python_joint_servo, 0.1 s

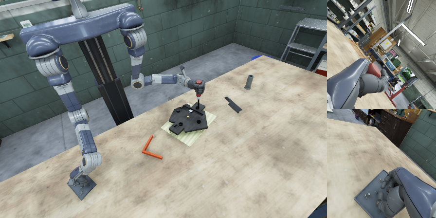R joints 22 14 -23 67 -31 -101 144, 385 -374 25, 17 -24 -96, -76 -65 3, 1, tips 17 35 106, 18 59 108, 6 43 74, -10 41 66, -22 39 59. L joints 18 -10 46 86 112 -66 -20, 381 416 259, 81 -58 8, -56 -82 -14, 0, tips 36 -64 103, 19 -34 73, 5 -33 73, -8 -29 69, -20 -28 67. Torso joints 684. Base. Camera 941 -76 829, -67 30 -68, 50 86 -12
right.servo_j([0.390, 0.248, -0.408, 1.163, -0.535, -1.755, 2.520])
right.gripper.move(0.001)
right.move_thumb(0.017, 0.035, 0.106)
right.move_index(0.018, 0.059, 0.108)
right.move_middle(0.006, 0.043, 0.074)
right.move_ring(-0.010, 0.041, 0.066)
right.move_little(-0.022, 0.039, 0.059)
left.servo_j([0.322, -0.173, 0.796, 1.498, 1.955, -1.151, -0.348])
left.gripper.move(0.000)
left.move_thumb(0.036, -0.064, 0.103)
left.move_index(0.019, -0.034, 0.073)
left.move_middle(0.005, -0.033, 0.073)
left.move_ring(-0.008, -0.029, 0.069)
left.move_little(-0.020, -0.028, 0.067)
torso.move(0.684)
base.move(0.000, 0.000, 0.000)

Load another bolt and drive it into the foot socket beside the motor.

right.servo_j([0.385, 0.274, -0.390, 1.124, -0.511, -1.760, 2.568])
right.move_middle(0.006, 0.044, 0.073)
right.move_ring(-0.010, 0.041, 0.065)
right.move_little(-0.021, 0.039, 0.059)
left.servo_j([0.325, -0.166, 0.793, 1.468, 1.975, -1.162, -0.360])
left.gripper.move(0.001)
left.move_thumb(0.034, -0.074, 0.097)
left.move_index(0.021, -0.043, 0.054)
left.move_middle(0.005, -0.044, 0.053)
left.move_ring(-0.010, -0.042, 0.048)
left.move_little(-0.022, -0.039, 0.046)
